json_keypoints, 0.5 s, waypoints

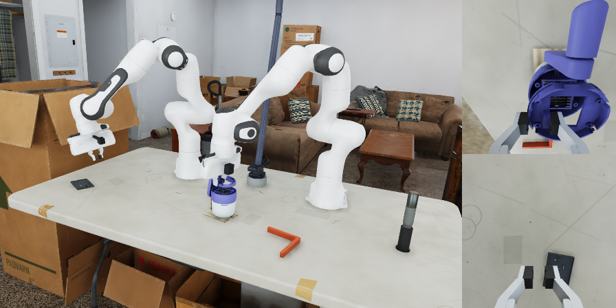R 432 -625 155, 0 34 -94, 94 -32 -11, 14. L 436 2 161, -2 -6 -100, -97 24 0, 24. Camera 1617 576 662, -87 -39 -28, -42 91 4
{"right": {"points": [432.0, -666.2, 268.1, 416.3, -620.0, 157.2, 448.1, -630.9, 153.3]}, "left": {"points": [438.4, 9.7, 281.0, 414.8, 7.6, 161.3, 457.8, -2.8, 161.2]}}

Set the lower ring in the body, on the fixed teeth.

{"right": {"points": [457.4, -722.6, 209.6, 441.9, -703.3, 90.9, 472.8, -717.1, 89.5]}, "left": {"points": [438.5, 10.0, 281.0, 419.8, 6.4, 161.3, 453.0, -1.8, 161.3]}}
